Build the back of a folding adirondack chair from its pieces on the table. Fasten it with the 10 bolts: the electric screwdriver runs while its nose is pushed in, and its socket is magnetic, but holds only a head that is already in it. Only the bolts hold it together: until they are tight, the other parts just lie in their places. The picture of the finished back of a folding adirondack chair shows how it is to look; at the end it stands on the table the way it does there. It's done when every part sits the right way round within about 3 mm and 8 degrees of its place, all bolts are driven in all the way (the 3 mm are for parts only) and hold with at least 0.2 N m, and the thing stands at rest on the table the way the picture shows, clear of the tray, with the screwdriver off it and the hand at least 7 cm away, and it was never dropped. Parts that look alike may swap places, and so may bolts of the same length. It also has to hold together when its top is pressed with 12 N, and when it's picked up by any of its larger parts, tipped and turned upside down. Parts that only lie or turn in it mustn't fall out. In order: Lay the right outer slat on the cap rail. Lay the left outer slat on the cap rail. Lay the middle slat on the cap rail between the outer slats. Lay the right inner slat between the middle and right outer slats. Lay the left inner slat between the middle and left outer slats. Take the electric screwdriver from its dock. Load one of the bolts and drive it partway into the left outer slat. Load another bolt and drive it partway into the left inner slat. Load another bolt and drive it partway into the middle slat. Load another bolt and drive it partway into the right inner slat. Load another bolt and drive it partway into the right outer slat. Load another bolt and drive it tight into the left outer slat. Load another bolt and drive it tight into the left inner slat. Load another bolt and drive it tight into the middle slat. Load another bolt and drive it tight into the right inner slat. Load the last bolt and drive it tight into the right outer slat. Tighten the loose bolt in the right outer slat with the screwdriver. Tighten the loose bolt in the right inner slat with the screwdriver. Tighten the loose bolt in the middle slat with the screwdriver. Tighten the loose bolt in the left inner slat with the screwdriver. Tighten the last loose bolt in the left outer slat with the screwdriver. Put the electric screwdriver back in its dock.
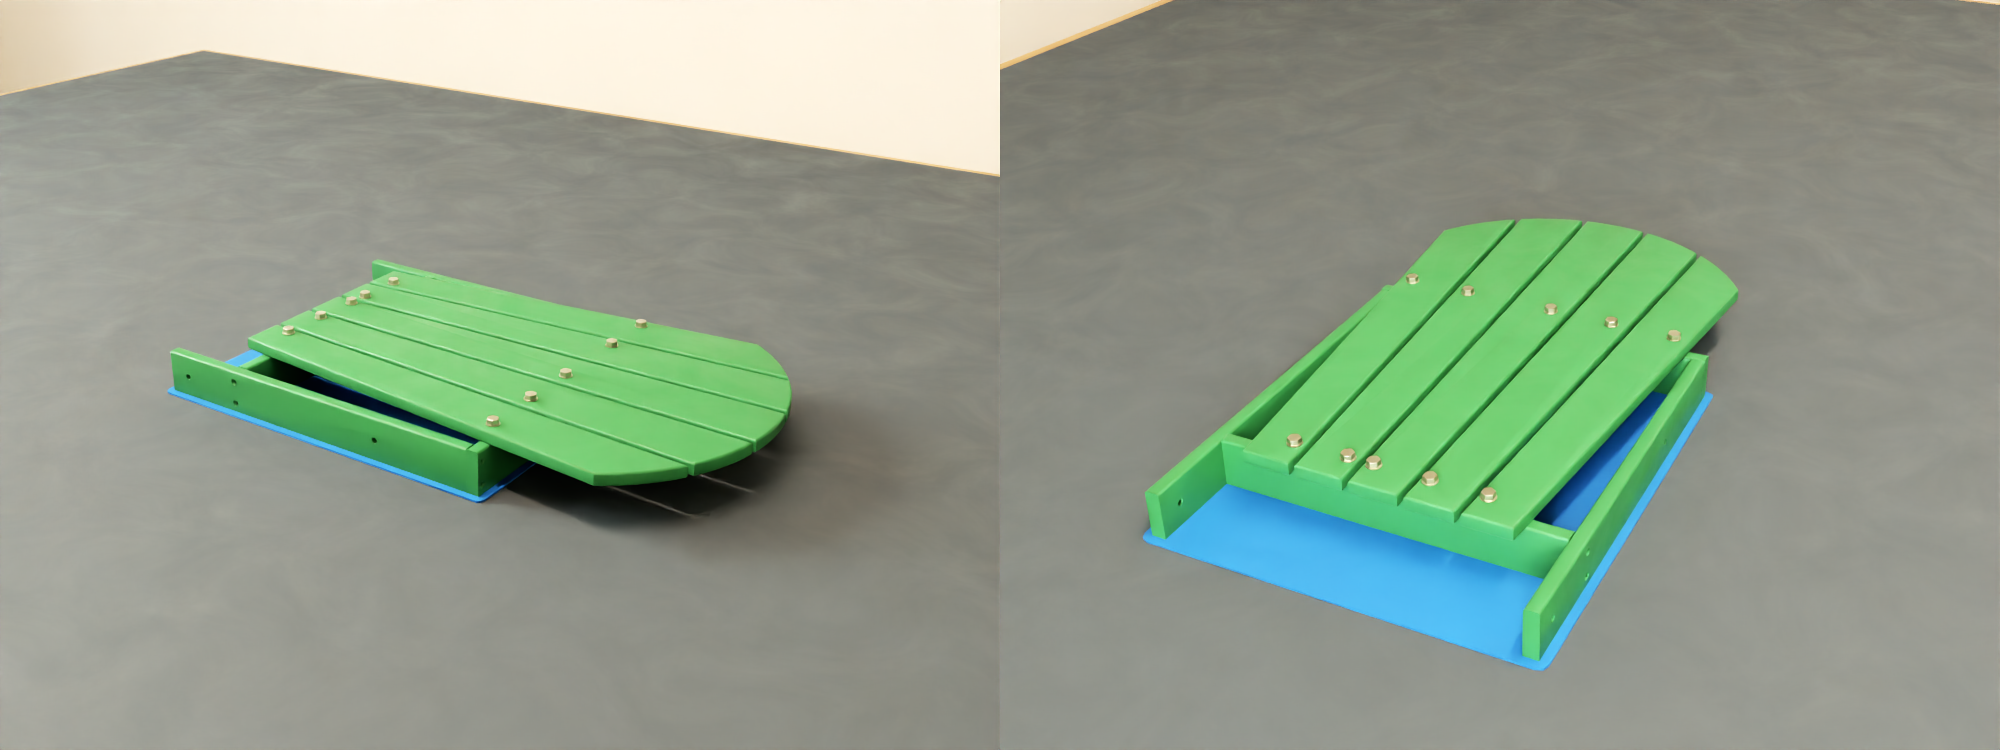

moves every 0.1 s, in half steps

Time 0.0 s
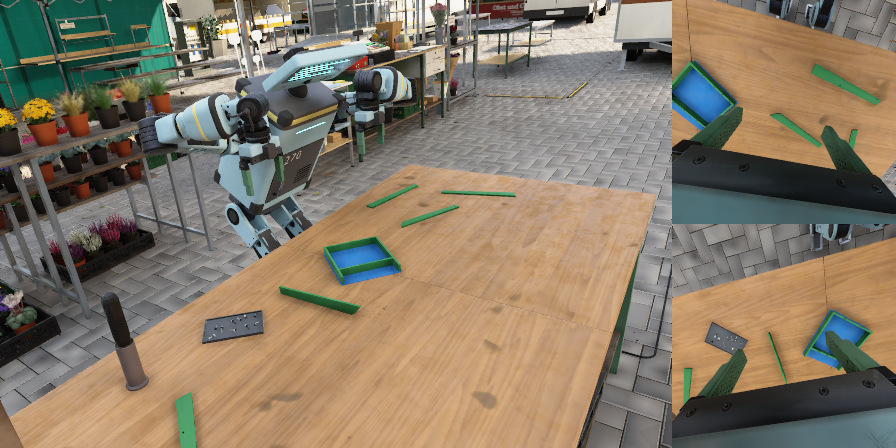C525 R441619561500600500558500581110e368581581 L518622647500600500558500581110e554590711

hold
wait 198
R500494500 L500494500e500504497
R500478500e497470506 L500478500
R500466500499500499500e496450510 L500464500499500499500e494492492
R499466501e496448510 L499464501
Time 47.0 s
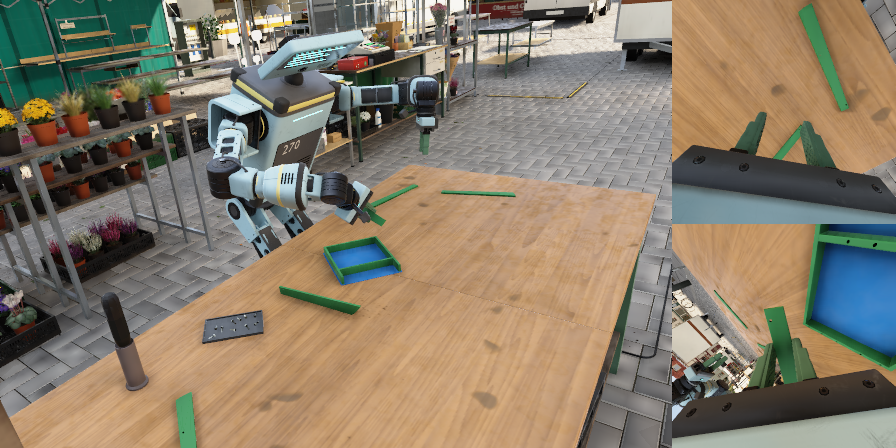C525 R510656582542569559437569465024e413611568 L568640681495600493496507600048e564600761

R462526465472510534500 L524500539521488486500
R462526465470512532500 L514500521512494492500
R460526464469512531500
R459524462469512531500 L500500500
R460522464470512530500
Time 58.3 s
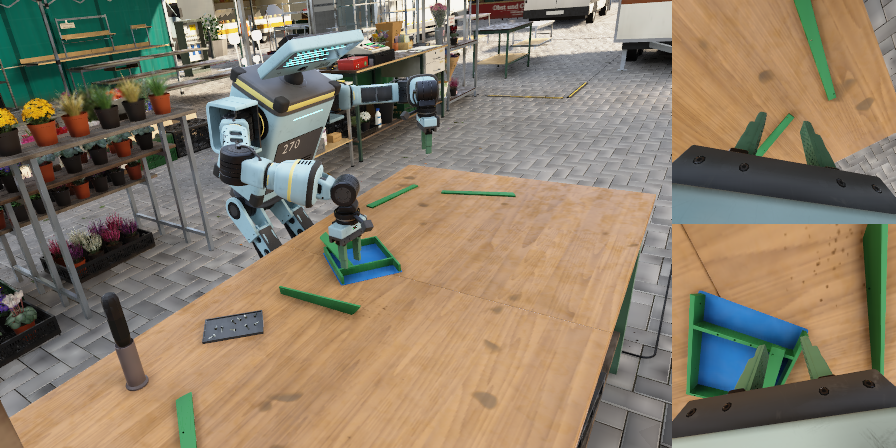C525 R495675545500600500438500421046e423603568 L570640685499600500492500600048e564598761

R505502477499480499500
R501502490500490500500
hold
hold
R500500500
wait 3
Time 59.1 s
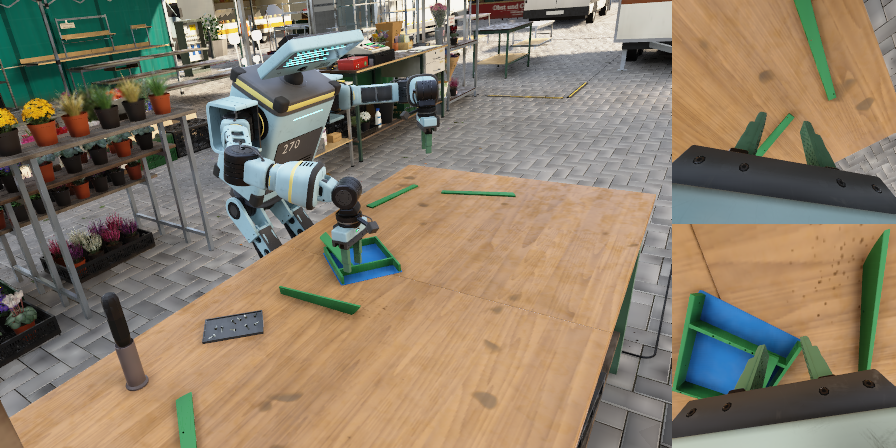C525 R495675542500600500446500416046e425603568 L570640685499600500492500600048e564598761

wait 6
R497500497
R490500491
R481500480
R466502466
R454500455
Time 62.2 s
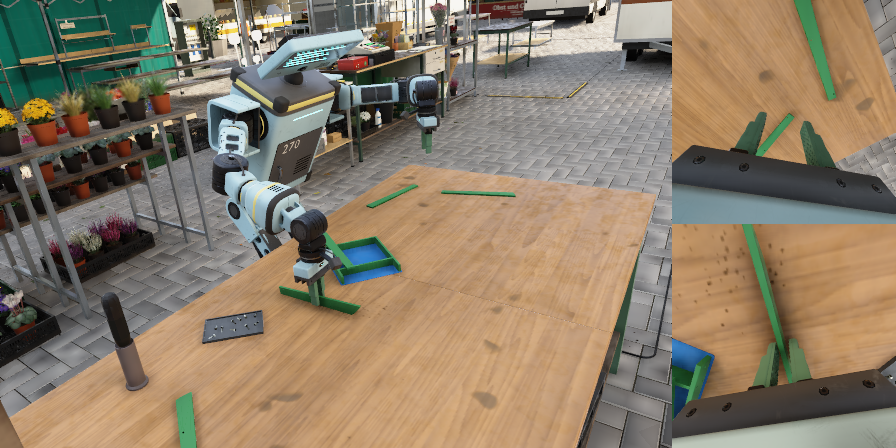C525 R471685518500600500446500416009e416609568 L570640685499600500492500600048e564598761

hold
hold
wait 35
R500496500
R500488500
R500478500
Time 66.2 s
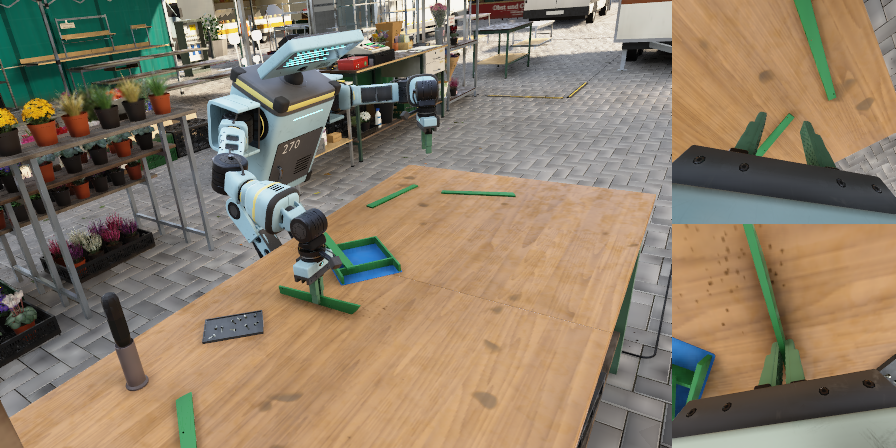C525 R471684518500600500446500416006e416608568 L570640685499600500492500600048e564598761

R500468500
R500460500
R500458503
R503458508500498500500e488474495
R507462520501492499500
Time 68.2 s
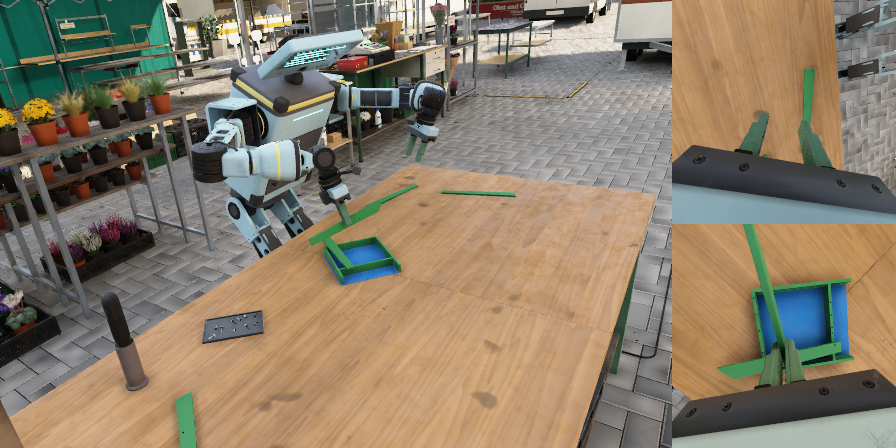C525 R495661586529596496539484409006e406599566 L554641668464593504447476582042e564602741

R534484593487464491500 L448500444523456532500
R532486592487464491500e555494502 L448502444527458530500
R532486592487464491500 L449502443528460528500
R531486593485464489500 L451500444530460530500
R531484593483464489500e576494512 L448500444532462530500
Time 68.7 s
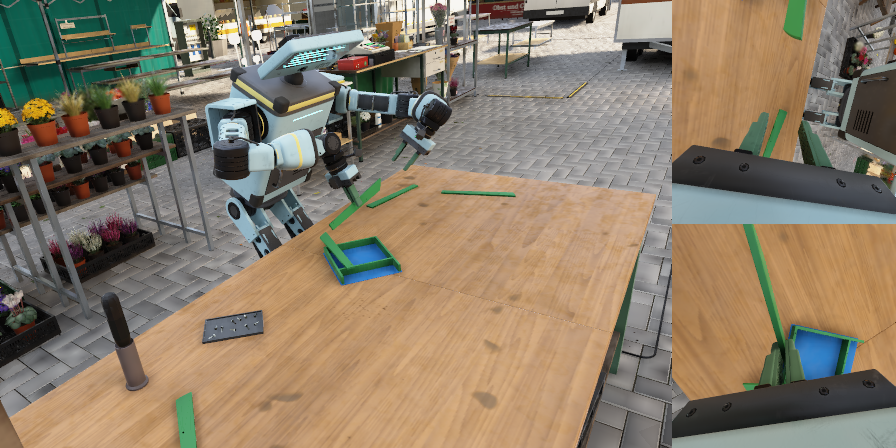C525 R504657611539592495564469430006e421598567 L540641652437578506433442546042e559606724

R532484592483464489500 L448500447534466528500
R534484593483464492500 L450502451535468527500
R534484593481466491500e594488534 L453504460531474523500
R532484595480466490500 L455510469522482517500
R532486595480466490500 L461514483512490511500
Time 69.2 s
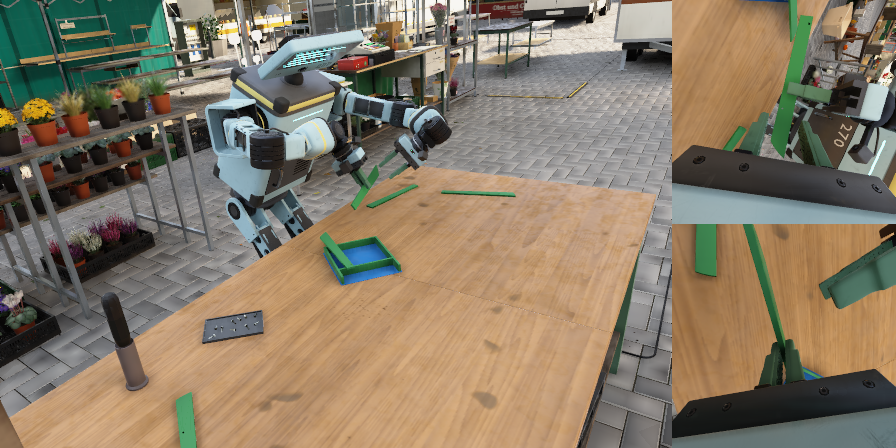C525 R513652637549587493579452462006e446595575 L526642640420559508442419508042e552611711

R531486591481468491500e589484554 L470518494504496504500
R528486582483472492500 L482514499e502504504
R523488567484476494500 L487510502500500500500
R516492547488482495500
R510498528491490498500
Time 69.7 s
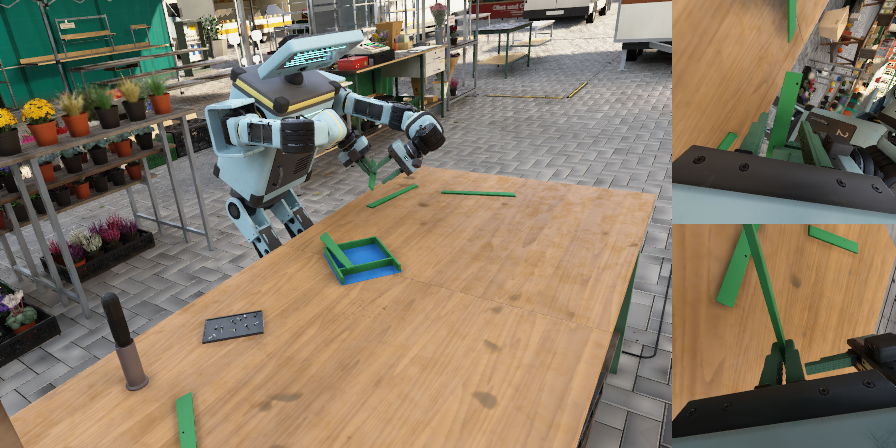C525 R520649657556582493582443490006e464591588 L521645640418557508443418505042e552613711

R505496513
hold
hold
hold
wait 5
L497502500
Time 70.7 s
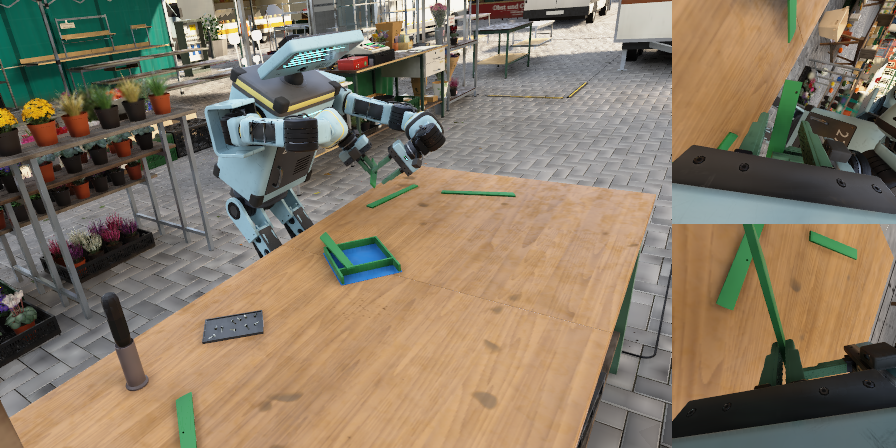C525 R520649659557582492581443492006e466591590 L521645640418557508443418506042e552613711

L494504500
L490506502
L487508502
L486508501501500499500
L489508500
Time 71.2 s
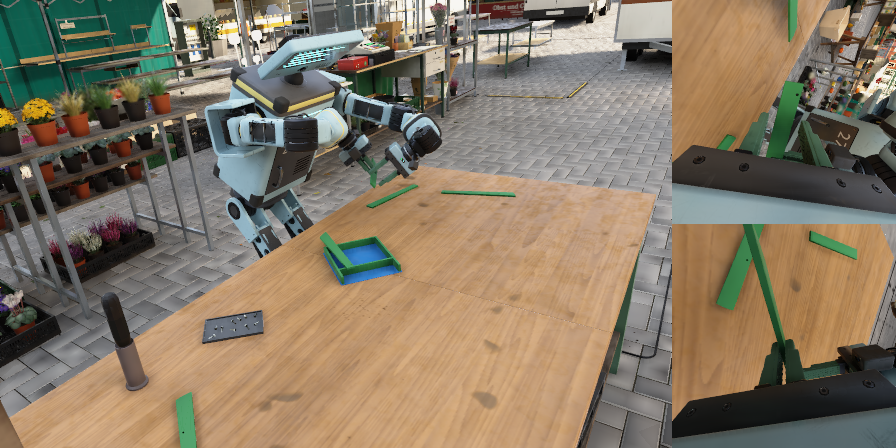C525 R520649659557582492581443492006e466591590 L518647640419558508443418505042e552615712

L492506500
L494504500
hold
hold
L500500500500500500460
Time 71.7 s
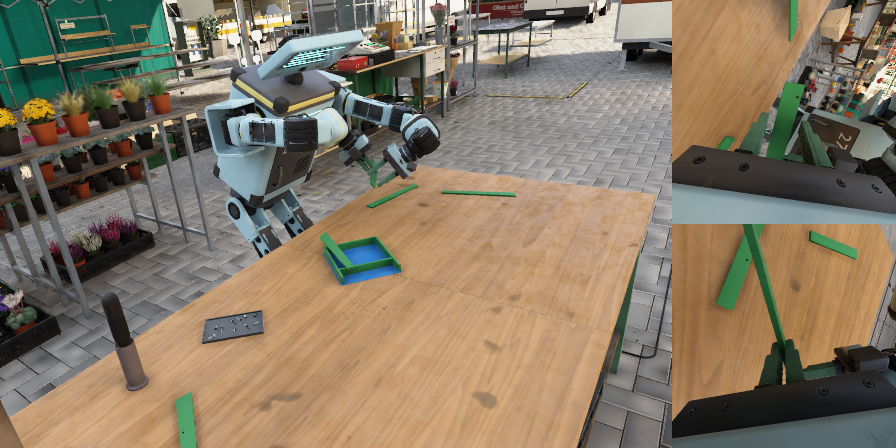C525 R520649659557582492581443492006e466591590 L517648640419558508443418505041e552615712

L500500500500500500460
L500500500500500500466
hold
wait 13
R500500500500500500523
hold
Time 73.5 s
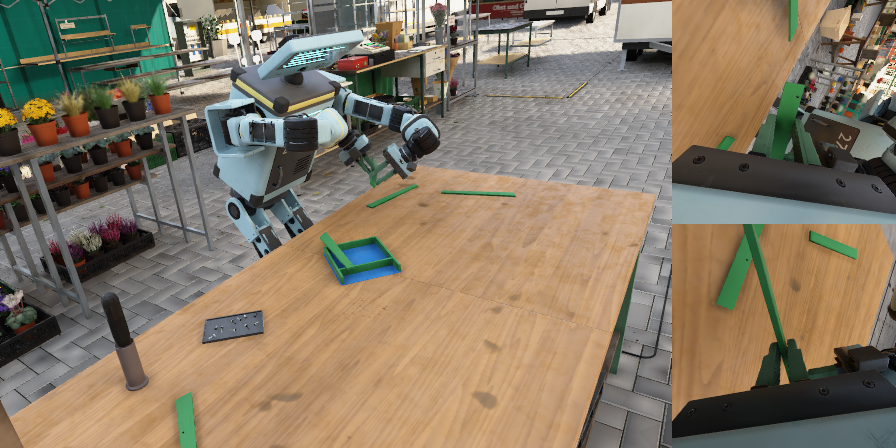C525 R520649659557582492581442492019e466591590 L517648640419558508443418505024e552615712

hold
hold
R497500500
R494494500
R492486500
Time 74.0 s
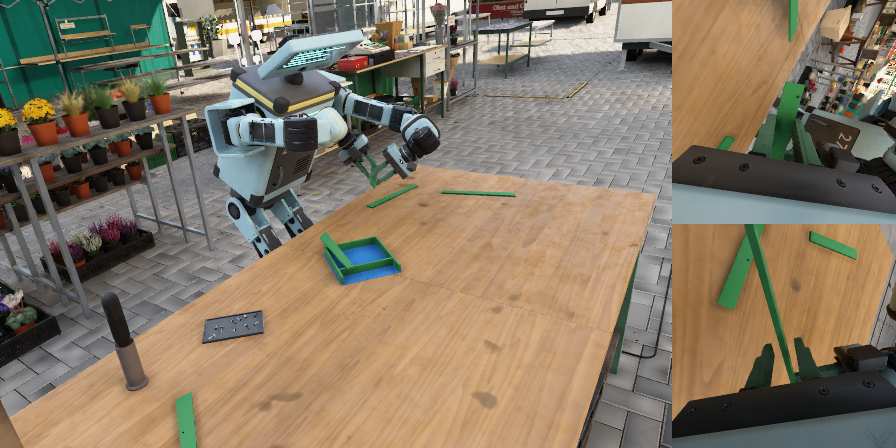C525 R519648659557582492581442492029e466591590 L517648640419558508443418505024e552615712

R486476501
R477472495500500503500 L500498500
R470470483500500506500 L503496500
R466476463502500510500 L507496498500500497500
R461486442504500517500 L514500497501498493500
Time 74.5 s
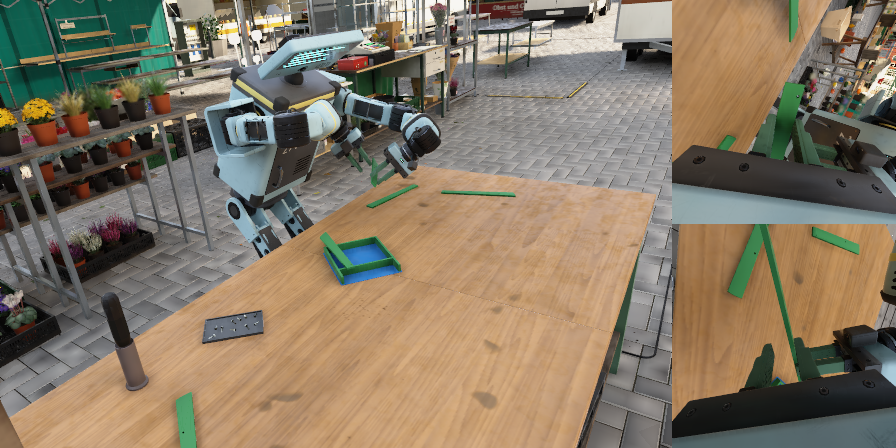C525 R512641653552585493585447492029e460586585 L518647640420559508441419505024e552615712

R457494425504500522500 L520508493502496486500
R455498418502500524500 L524518492505496474500
R455498416503500527500e415490457 L525526490504494466500
R457498414503500527500 L525532488504492460500
R458498415504500525500 L526536489504490460500
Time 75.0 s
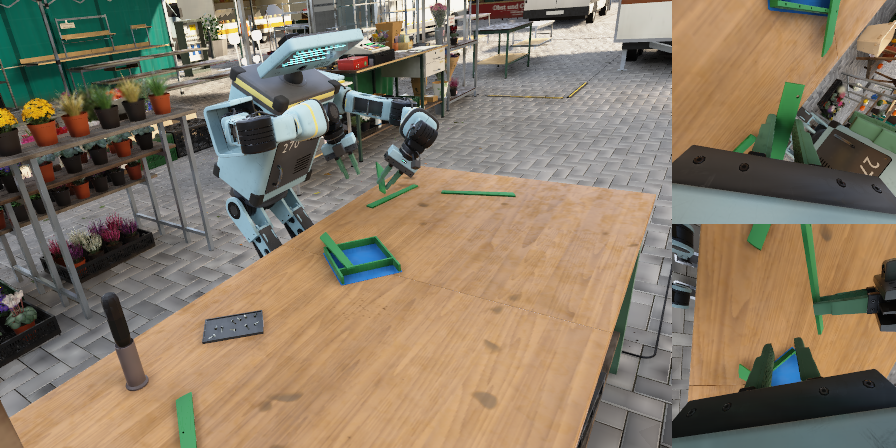C525 R500640631531595496594469491029e438584573 L525654637439579506421439498024e552609711

R457500414503500527500 L525538488504490460500
R457498414503500527500 L528534487502488459500
R457498414504500525500 L526532489501488457500
R458498418502500524500 L526532489501488457500
R461500427501500523500e459496495 L526530489500488459500
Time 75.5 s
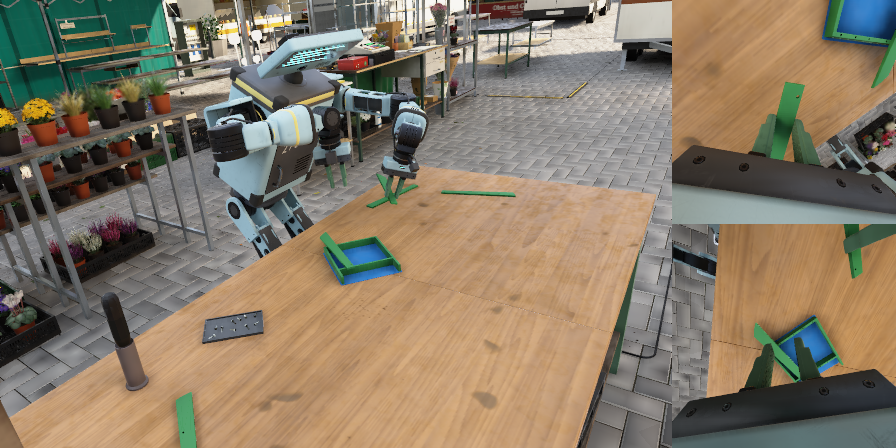C525 R488640608508600499599492490029e419586568 L532664634473596502404473488024e552603710

R469500439501500520500 L526528489500488462500
R480498460500500511500 L525524490500490465500
R488500478500500506500 L520524493499492472500
R495500490 L514514494498494479500
R500500497499500501500 L508506497498496487500
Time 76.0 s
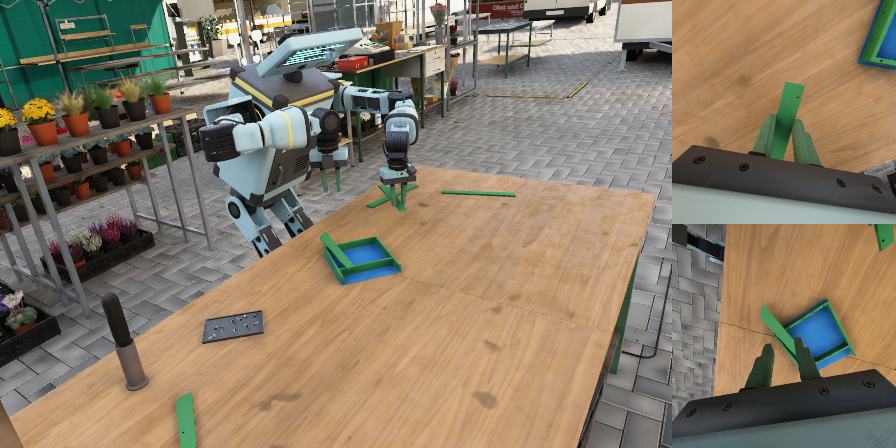C525 R484640600501600500600499491029e414586567 L537669632499600500402499480024e551600707

hold
hold
L500500500
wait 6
B501498500
B502494500
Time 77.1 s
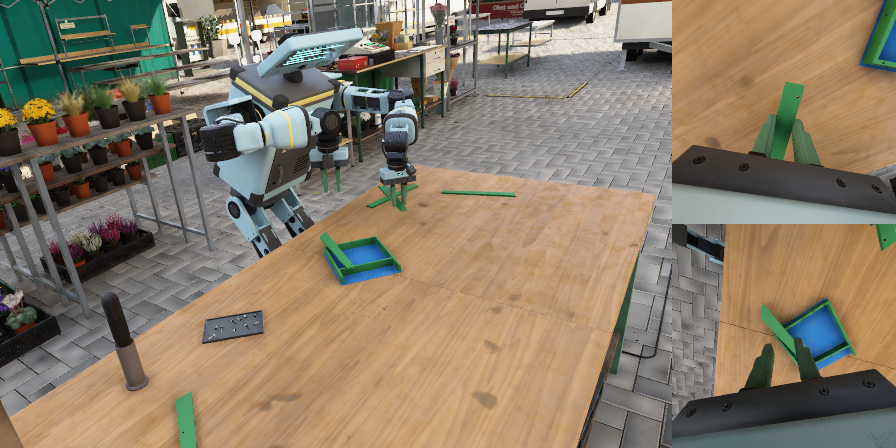C525 R484640600500600500600500491029e414586567 L538669632500600499402500480024e551599706

B503489500
B504484500
B506479500
B507476500
B508473500
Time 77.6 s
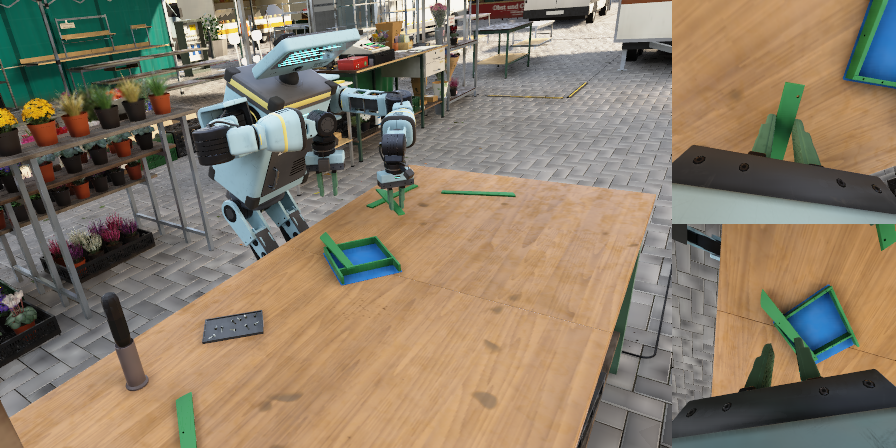C525 R481640592500600500600500491029e411586558 L535669624500600499402500480024e547599697

B509469500
B509467500
B510465500
B510464500
B511463500
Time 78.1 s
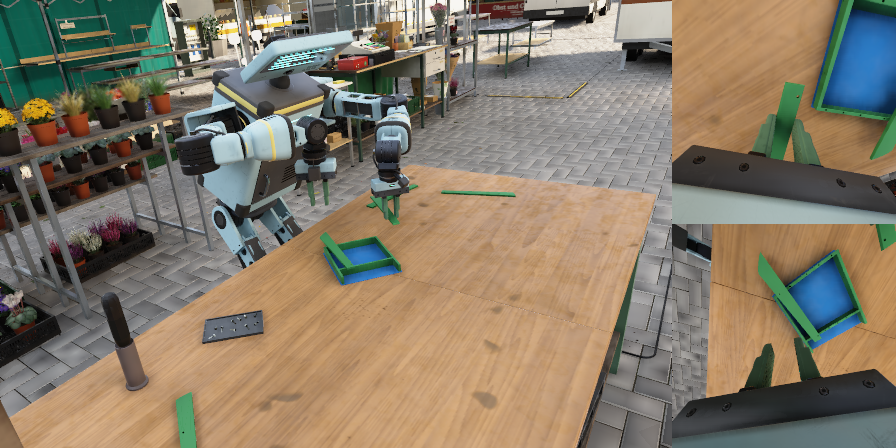C525 R475640573500600500600500491029e404586540 L528669605500600499402500480024e541599680

B511462500
B510463500
B510465500
B509467500
B509469500
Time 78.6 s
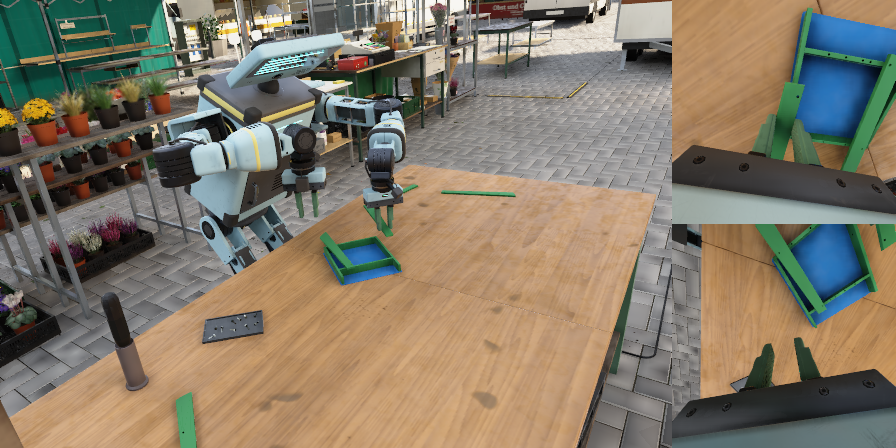C525 R468640553500600500600500491029e398586521 L521669585500600500402500480024e534599660

B508472500
B507476500
B506479500
B505483500
B503488500
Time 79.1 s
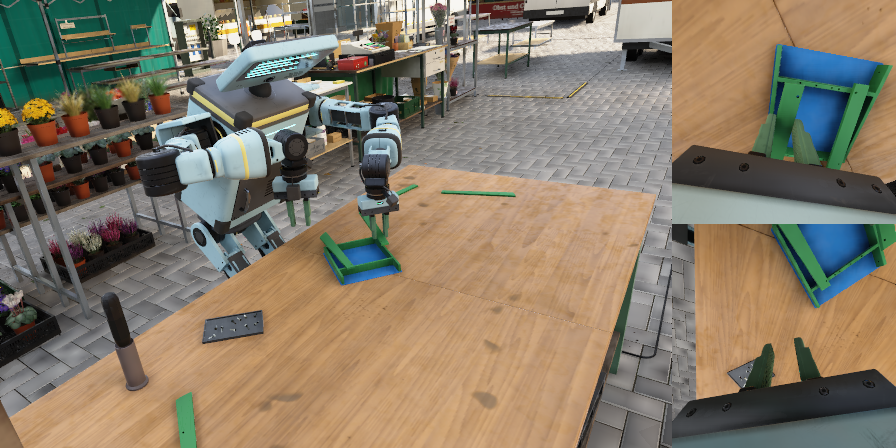C525 R463640541500600500600500491029e393586508 L517669573500600500402500480024e530599648

B502493500
hold
hold
hold
hold
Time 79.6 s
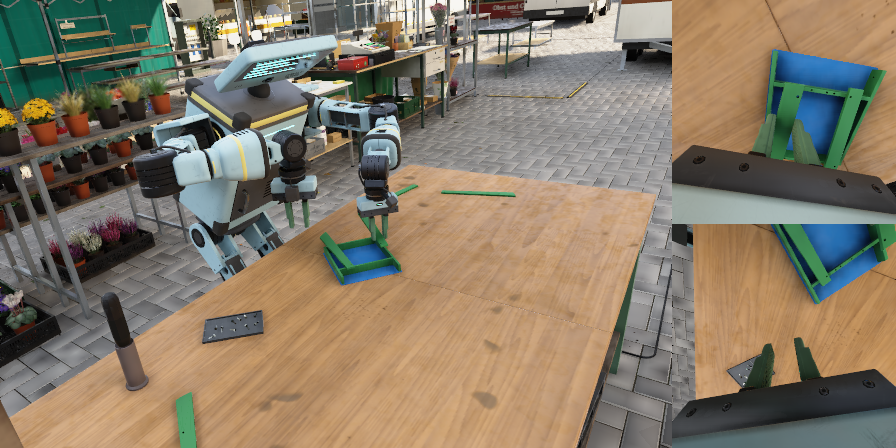C525 R463640539500600500600500491029e393586507 L516669571500600499402500480024e529599646

hold
hold
hold
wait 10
L499502501
L496508504
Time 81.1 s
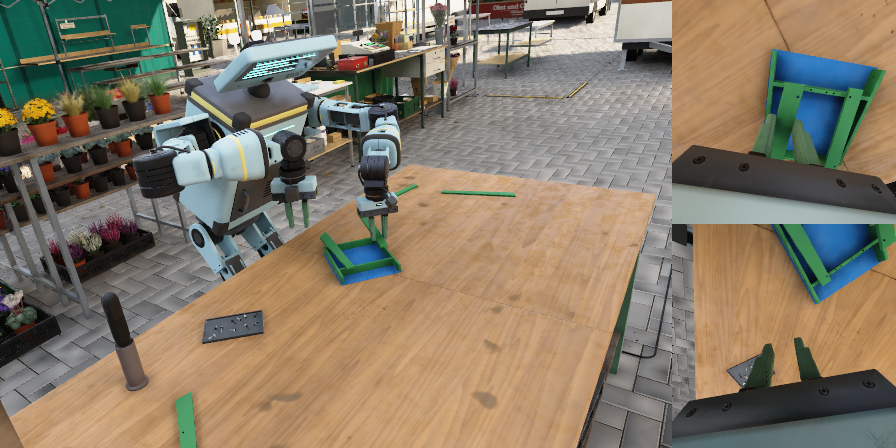C525 R463640539500600500600500491029e393586507 L516670571500600499402500480024e529600646

L496516507
L497526506
L499526501
L499522499
L499512499
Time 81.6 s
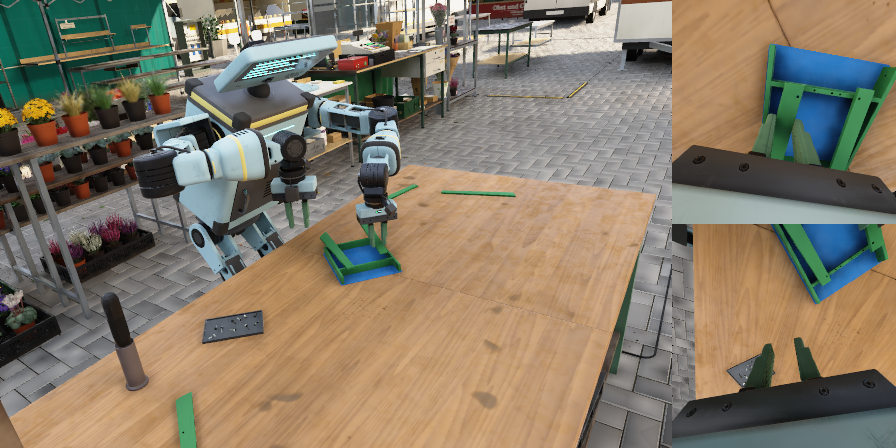C525 R463640539500600500600500491029e393586507 L515676572500600500402500480024e529603646

hold
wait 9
L500502500
L501506499503500500500
L500510497
L501514496503500500500
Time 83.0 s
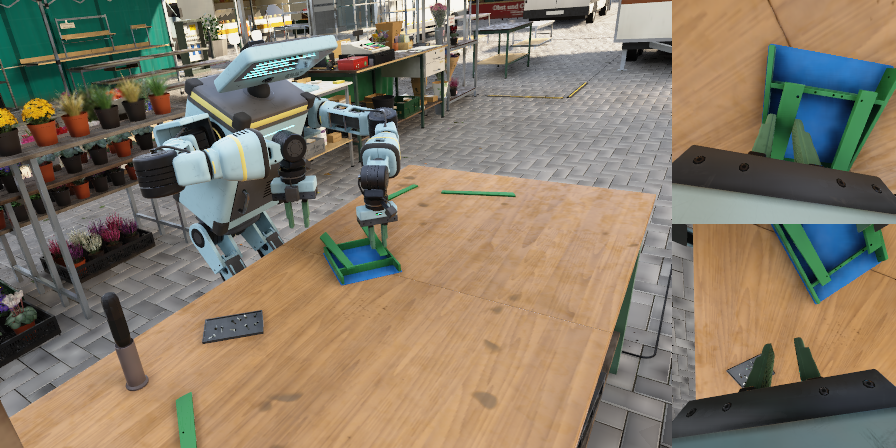C525 R463640539500600500600500491029e393586507 L515677572500600501402500480024e528604645

L501516496
L500516497
L499512499501500499500
L500510500
L501508501
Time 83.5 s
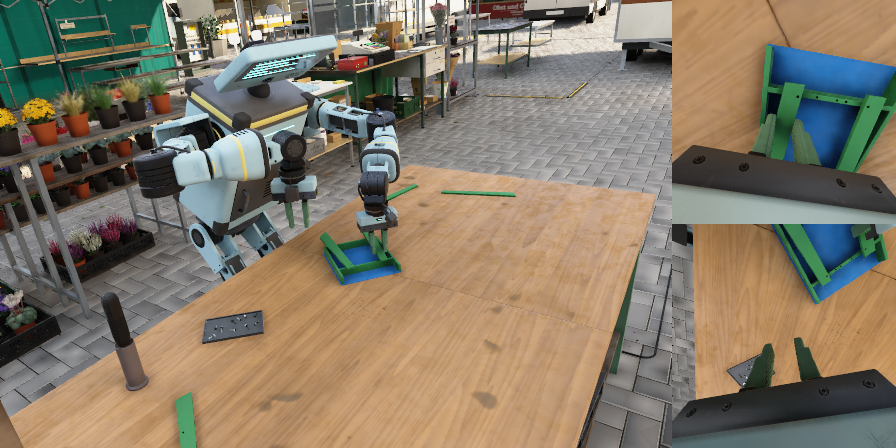C525 R463640539500600500600500491029e393586507 L515681571500600502402501480024e527606644

L501506501
hold
hold
L500504500500500500515
L500504500500500500507
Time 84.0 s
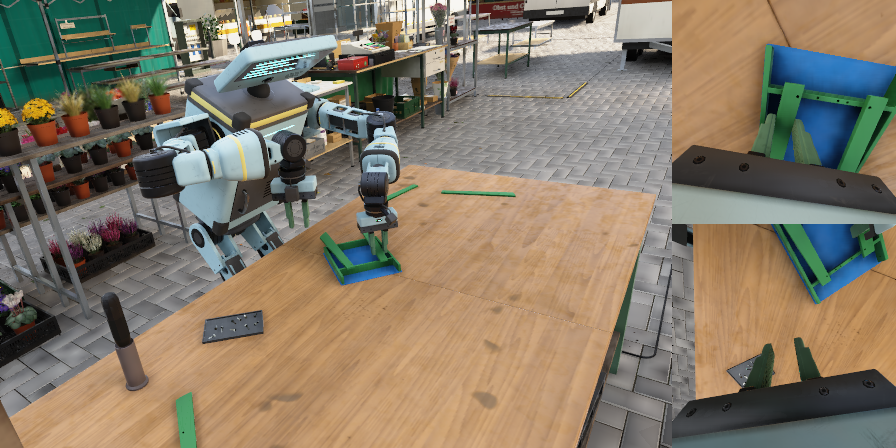C525 R463640539500600500600500491029e393586507 L515681571500600501402501480025e527606644

hold
hold
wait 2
L500498500
hold
L500494500
